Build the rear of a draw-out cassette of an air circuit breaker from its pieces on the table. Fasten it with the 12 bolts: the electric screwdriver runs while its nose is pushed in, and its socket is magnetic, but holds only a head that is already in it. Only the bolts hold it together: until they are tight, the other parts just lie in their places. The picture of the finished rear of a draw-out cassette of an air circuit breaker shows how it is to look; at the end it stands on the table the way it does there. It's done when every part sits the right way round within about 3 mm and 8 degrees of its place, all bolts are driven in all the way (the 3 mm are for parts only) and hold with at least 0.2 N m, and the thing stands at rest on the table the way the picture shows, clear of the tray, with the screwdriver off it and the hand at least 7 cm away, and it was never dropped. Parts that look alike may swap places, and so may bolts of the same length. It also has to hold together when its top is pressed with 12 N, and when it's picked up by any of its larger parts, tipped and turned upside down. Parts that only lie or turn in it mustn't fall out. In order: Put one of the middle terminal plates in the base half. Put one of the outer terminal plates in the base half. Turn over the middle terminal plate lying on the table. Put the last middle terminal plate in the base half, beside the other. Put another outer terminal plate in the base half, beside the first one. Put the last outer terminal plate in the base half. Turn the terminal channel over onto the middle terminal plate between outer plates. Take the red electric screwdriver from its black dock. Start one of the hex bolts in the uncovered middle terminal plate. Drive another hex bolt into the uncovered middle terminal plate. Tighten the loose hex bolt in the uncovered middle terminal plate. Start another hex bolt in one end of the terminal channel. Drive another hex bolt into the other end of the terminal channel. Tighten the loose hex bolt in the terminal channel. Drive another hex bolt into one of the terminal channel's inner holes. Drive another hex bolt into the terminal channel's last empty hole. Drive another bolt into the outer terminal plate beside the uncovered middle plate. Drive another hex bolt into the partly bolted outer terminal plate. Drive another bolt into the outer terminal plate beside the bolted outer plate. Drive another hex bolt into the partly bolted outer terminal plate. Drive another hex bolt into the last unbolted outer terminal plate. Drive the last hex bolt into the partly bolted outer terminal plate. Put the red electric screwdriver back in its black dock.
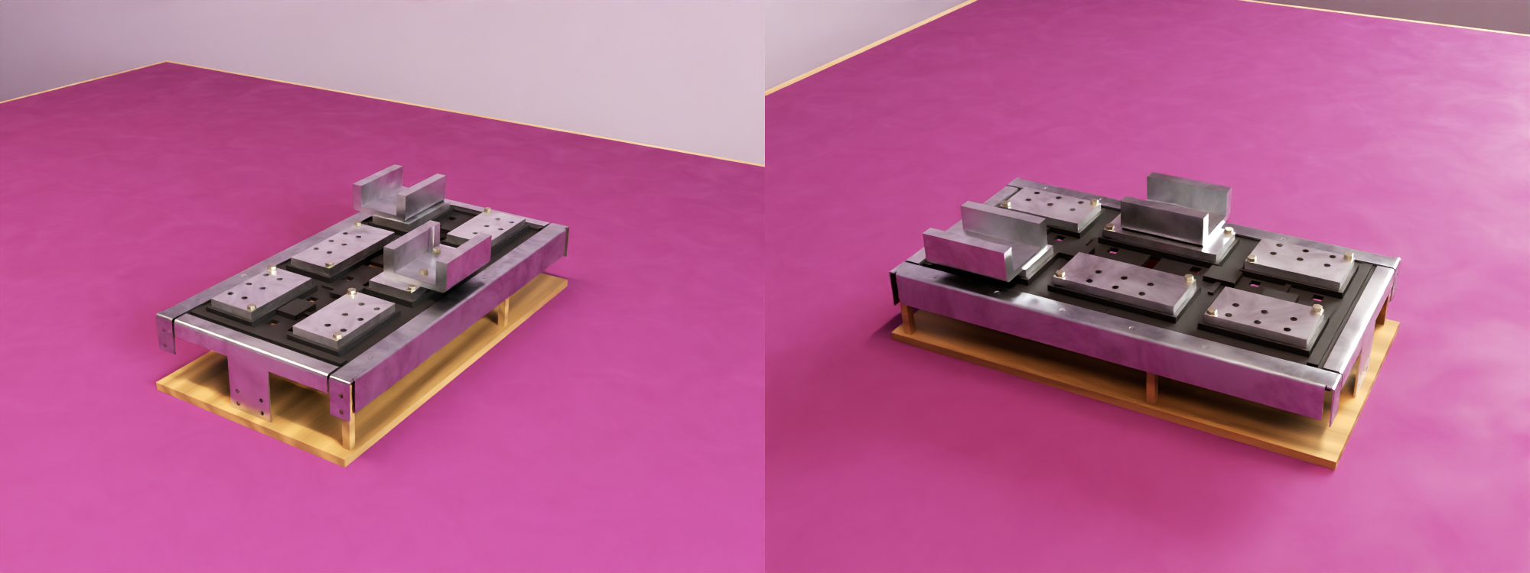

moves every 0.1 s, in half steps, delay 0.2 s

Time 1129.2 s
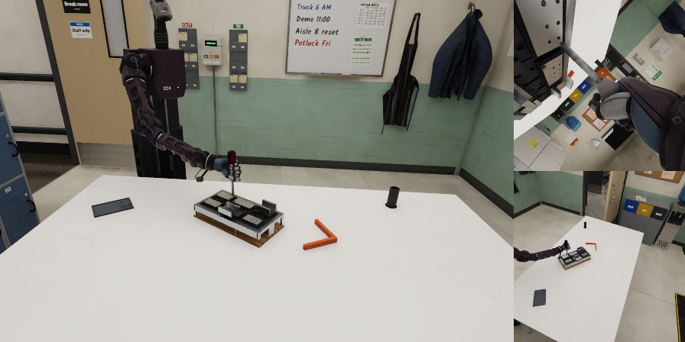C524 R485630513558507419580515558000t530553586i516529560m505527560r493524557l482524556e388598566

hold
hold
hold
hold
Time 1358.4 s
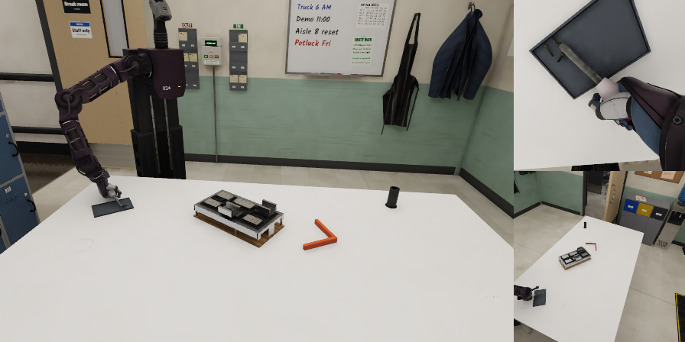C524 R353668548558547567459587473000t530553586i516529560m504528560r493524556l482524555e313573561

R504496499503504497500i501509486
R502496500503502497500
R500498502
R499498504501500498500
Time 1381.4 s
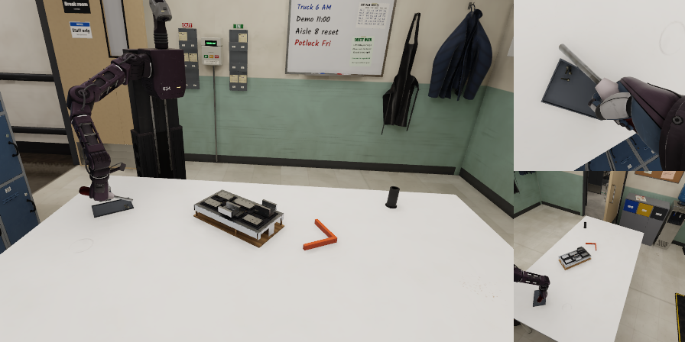C524 R350659520465563569507576435000t530553586i516529560m505528560r493524556l482524554e334567545

R488504484483462496500
R486504485483464496500
R484504485483464496500
R488504484483464496500
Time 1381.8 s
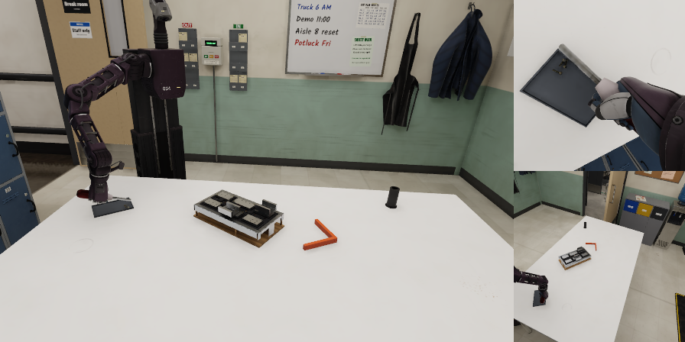C524 R347660516450570551526568431000t530553586i516529560m505528560r493524556l482524554e331566546

R488504484483466496500
R489504488485470497500
R490506494489476498500
R493510496491482498500
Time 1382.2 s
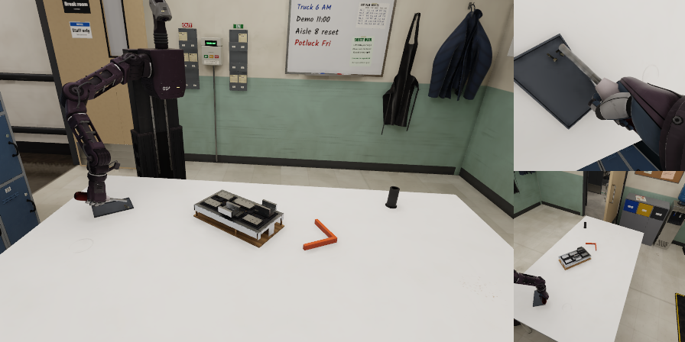C524 R344662512442576529545559433000t530553586i516529560m505528560r493524556l482524554e328565547

R498514499493490497500
R502516501496496499500r499511490
R503512503
hold
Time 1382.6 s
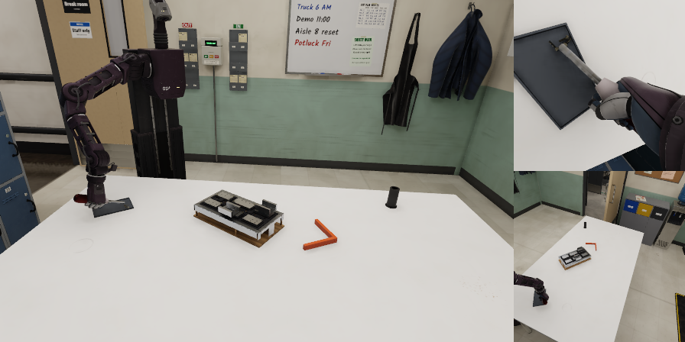C524 R343665510440578518552555435000t530553586i516529560m505528560r493524556l482524554e326565548

R502498501500500498500
hold
hold
hold
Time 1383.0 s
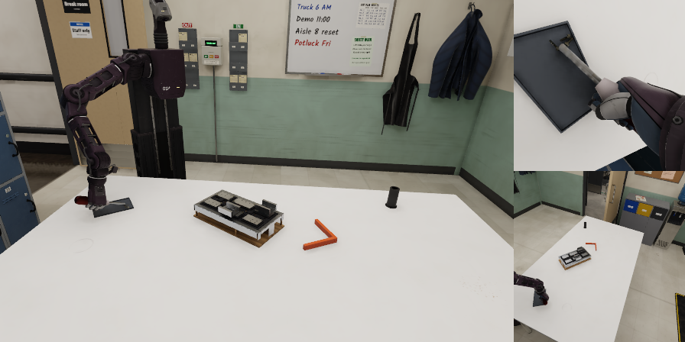C524 R343666510440578518553555435000t530553586i516529560m505528560r493525556l482524554e327566548

Rr499511489
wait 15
R500498502
R496502501
R492506502
R495506503
R499504504
R501502504
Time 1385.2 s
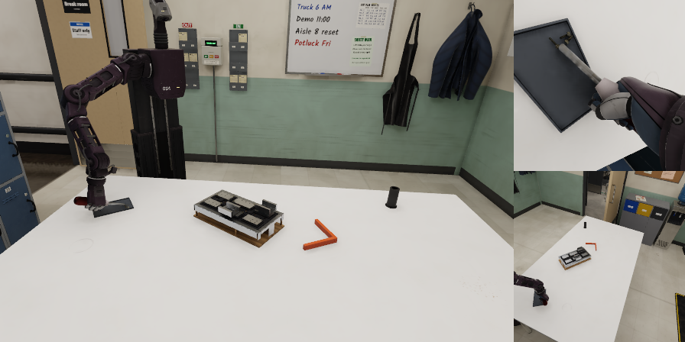C524 R342667510440578518553555435000t530553586i516529560m505528560r493525556l482524554e327567548

R503502503
R505500505
R504500509500504500500
R498498517498512500500m499511491
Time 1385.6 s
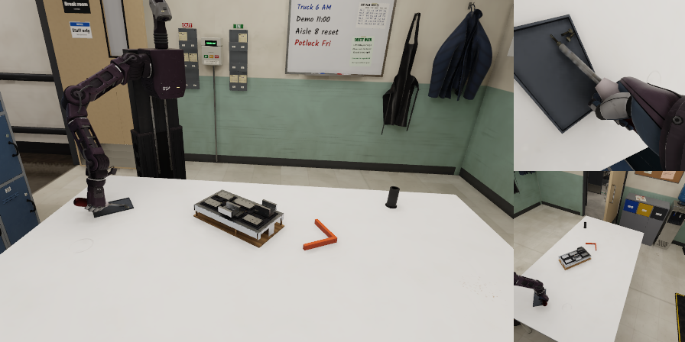C524 R342668511441578518553555435000t530553586i516529560m505528560r493525556l482524554e328568548

R495498522498516500500
R495498515
hold
hold
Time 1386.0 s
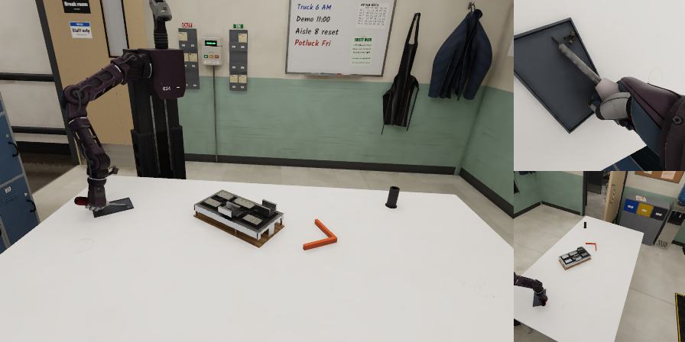C524 R342668513442579522549555432000t530553586i516529560m504528560r493525556l482524554e327567549

hold
Rm500510490
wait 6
Rr498511489
hold
hold
hold
hold
Rr499511489
hold
hold
R502498501
R500498510498506500500
R498500519498512500500m500510490
R495500524500516502500
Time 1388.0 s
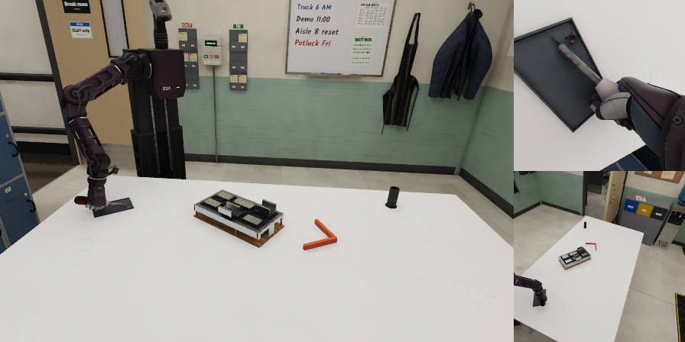C524 R342668514443579523548555431000t530553586i516529560m504528560r492524556l482524554e326567549

R497498523500516502500
R500498516
R500498508498504500500
R500498502
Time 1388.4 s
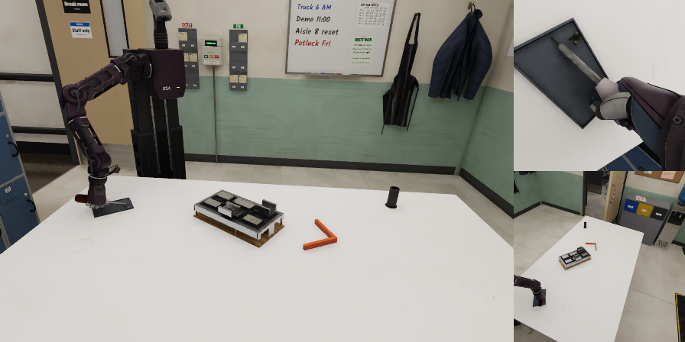C524 R341669518445579529541555427000t530553586i516529560m505528560r492524556l482524554e325567549

hold
hold
hold
hold
hold
Rr499511489
hold
hold
hold
hold
hold
Ri502509486
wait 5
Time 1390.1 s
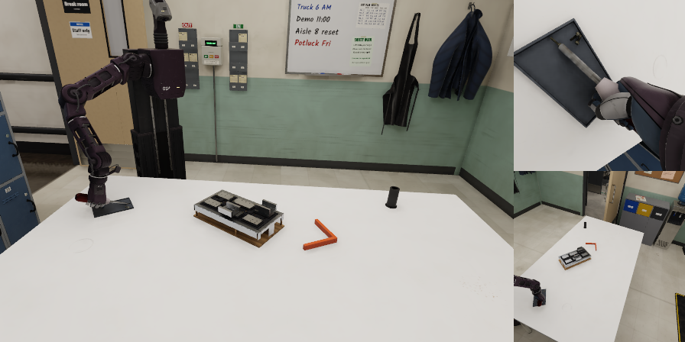C524 R341669519446579529540555426000t530553586i517529560m505528560r493524556l482524554e324567550

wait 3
R503498497499496502500
R508498490500486502500i501509486
R513498485501478504500
R516498482501474504500
R513498487503480503500
R507500494505490503500
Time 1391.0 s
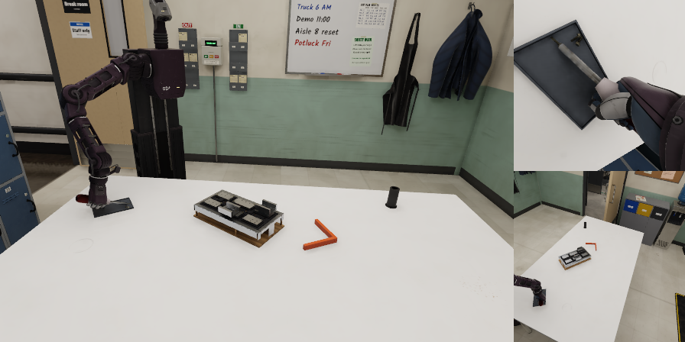C524 R342668517443578525545556430000t530553586i517529560m505528560r493524556l482524554e326567549

R502500500504498501500
R500498500
R498496500501502504500
R499494502506504509500
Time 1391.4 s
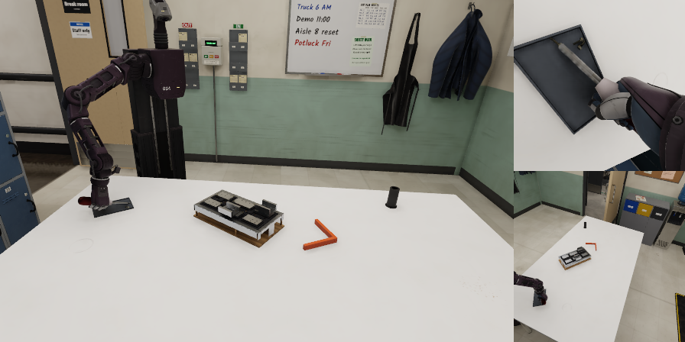C524 R344669515440577523551559437000t530553586i517529560m505528560r493524556l482524554e328568548

R499494504509506510500
R503496503506506509500
R503498505505504505500r499511490
R501500506505504503500
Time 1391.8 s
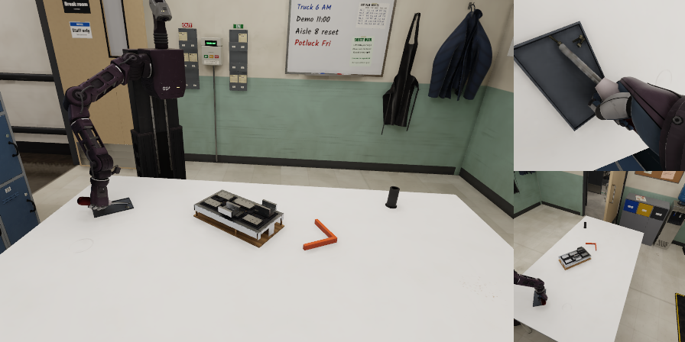C524 R343668515437573527547563438000t530553586i517529560m505528560r493524556l482524554e330569548

R501500504505504503500
R500498500
R498496499503502503500
R499496502506504507500
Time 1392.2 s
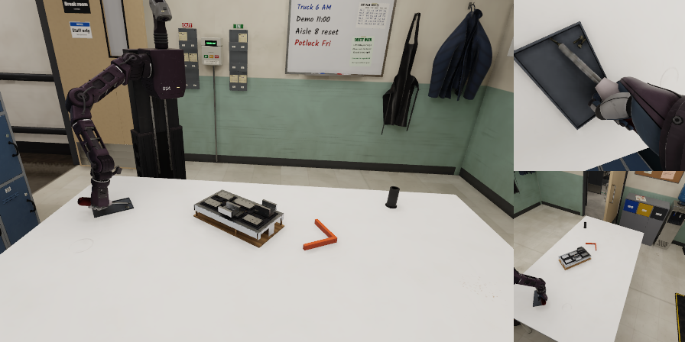C524 R343668516436570532543567440000t530553586i517529560m505528560r493525556l482524554e332570547

R501496504509506510500
R501498506508504508500
R503498503507504504500r499511489
R501498506505504505500
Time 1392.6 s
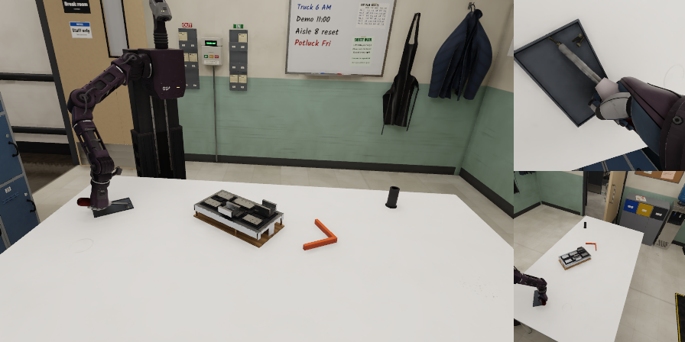C524 R343668516435566537539571442000t530553586i517529560m505528560r493525556l482524554e334571547

R501498504
R498496500500500502500
R498498499503502503500
R498498500508504506500
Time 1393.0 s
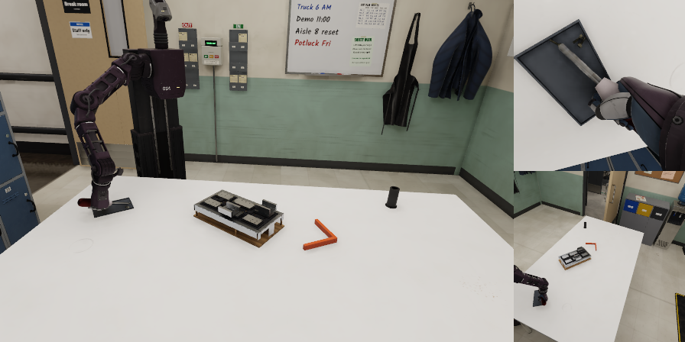C524 R343668517434562542535575444000t530553586i517529560m505528560r493525556l482524554e336572546

R501498504510506508500
R501496506508504508500
R503496505505504505500
R503500505505504503500
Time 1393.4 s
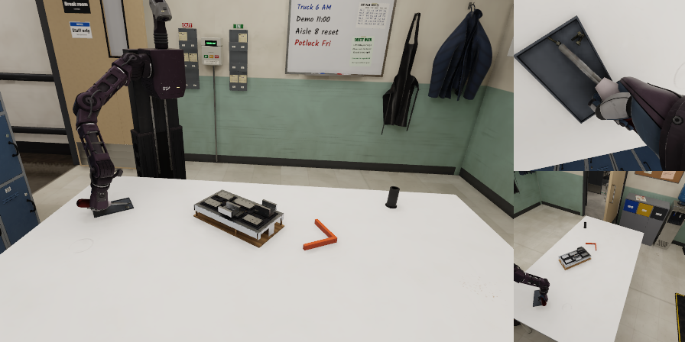C524 R342668517433558546532579448000t530553586i517529560m505528560r493525556l482524554e339574546

R501500504505502503500
R498498500
R498496499503500503500
R498496500508504506500
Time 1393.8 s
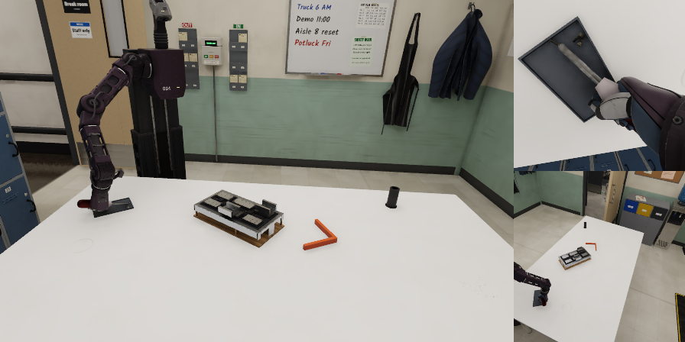C524 R343668518433554551528582451000t530553586i517529560m505528560r493525556l482524554e342576546

R500498502510506508500
R503498503508506506500
R503496505505504505500
R501498506505502505500r498511489
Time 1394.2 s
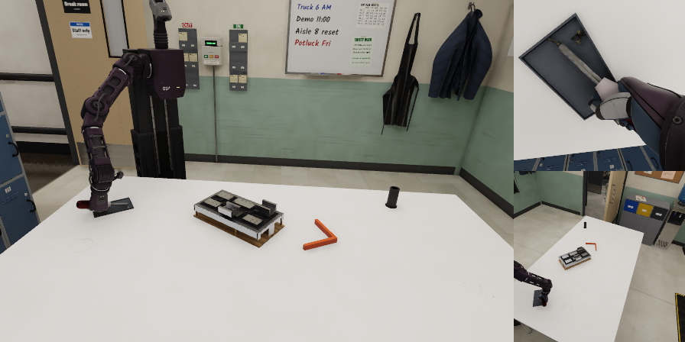C524 R342667518432548555524586455000t530553586i517529560m505528560r493525556l482524554e346578547

R501500506507502504500
R503498503505502503500
R503496503503502503500
Rl500511484
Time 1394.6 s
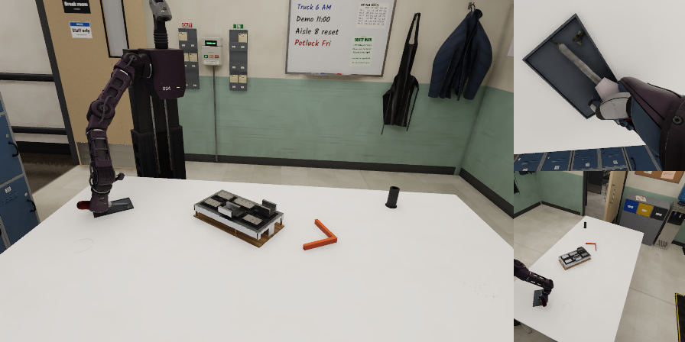C524 R342667518432543559521589459000t530553586i517529560m505528560r492524556l482524554e350581547

hold
hold
hold
Re488542529
Rr499511489
